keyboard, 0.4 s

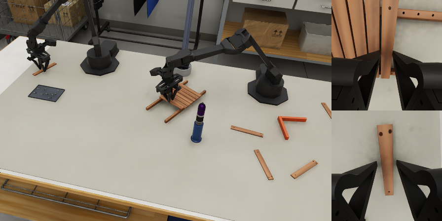R -640 874 1229, 0 100 0, -82 0 57, 36. L 57 850 978, 5 100 -5, -67 0 -75, 20. Camera 887, 3 69 73, 100 -4 0

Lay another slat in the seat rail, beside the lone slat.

R> d2 f1 s2 x12 L> x4
